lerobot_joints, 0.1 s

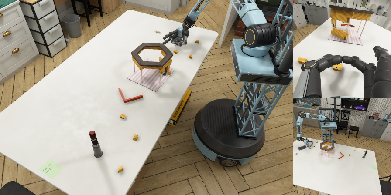R joints 68 65 18 95 41 75 -67, 552 -305 76, 36 88 -31, 93 -35 7, 0, tips 0 -13 158, 30 100 173, 0 9 160, -30 100 174. Torso joints 506. Base. Camera 581 1306 1154, 9 -67 -73, -99 -13 0
{"j1.pos": 67.7, "j2.pos": 64.9, "j3.pos": 17.9, "j4.pos": 95.3, "j5.pos": 41.1, "j6.pos": 74.6, "j7.pos": -67.2, "grip.pos": 0, "thumb_x.pos": 0.0, "thumb_y.pos": -13.1, "thumb_z.pos": 157.7, "index_x.pos": 30.3, "index_y.pos": 100.1, "index_z.pos": 173.5, "middle_x.pos": 0.0, "middle_y.pos": 9.4, "middle_z.pos": 160.2, "ring_x.pos": -30.3, "ring_y.pos": 100.3, "ring_z.pos": 174.0, "t1.pos": 506.0, "forward.pos": 0.0, "left.pos": 0.0, "turn_left.pos": 0.0}

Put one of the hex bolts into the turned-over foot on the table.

{"j1.pos": 71.8, "j2.pos": 68.1, "j3.pos": 19.6, "j4.pos": 98.6, "j5.pos": 47.2, "j6.pos": 70.8, "j7.pos": -71.1, "grip.pos": 0, "thumb_x.pos": 0.0, "thumb_y.pos": -10.0, "thumb_z.pos": 155.6, "index_x.pos": 30.3, "index_y.pos": 100.3, "index_z.pos": 173.3, "middle_x.pos": 0.0, "middle_y.pos": 5.6, "middle_z.pos": 158.7, "ring_x.pos": -30.3, "ring_y.pos": 100.3, "ring_z.pos": 174.1, "t1.pos": 505.8, "forward.pos": 0.0, "left.pos": 0.0, "turn_left.pos": 0.0}
